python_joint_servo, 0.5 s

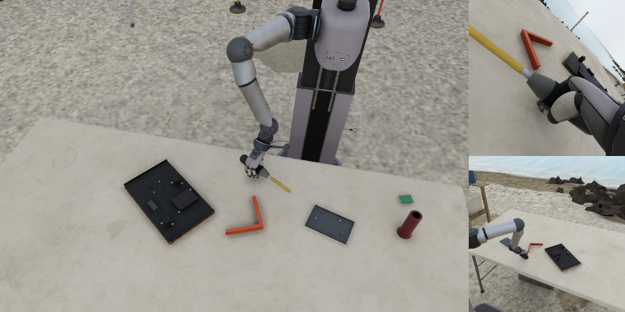R joints 99 37 22 107 20 49 -27, 462 -223 20, 6 11 -99, 84 -54 -1, 0, tips 11 34 100, 17 37 103, 5 39 101, -11 39 102. Torso joints 831. Base. Camera 1311 -104 1125, -64 -15 -76, -22 98 -1
arm.servo_j([1.733, 0.652, 0.384, 1.868, 0.354, 0.847, -0.473])
arm.gripper.move(0.000)
arm.move_thumb(0.011, 0.034, 0.100)
arm.move_index(0.017, 0.037, 0.103)
arm.move_middle(0.005, 0.039, 0.101)
arm.move_ring(-0.011, 0.039, 0.102)
torso.move(0.831)
base.move(0.000, 0.000, 0.000)

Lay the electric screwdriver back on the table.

arm.servo_j([1.685, 0.637, 0.396, 1.827, 0.335, 0.841, -0.453])
arm.move_thumb(0.015, 0.050, 0.093)
arm.move_index(0.015, 0.016, 0.088)
arm.move_middle(0.004, 0.036, 0.099)
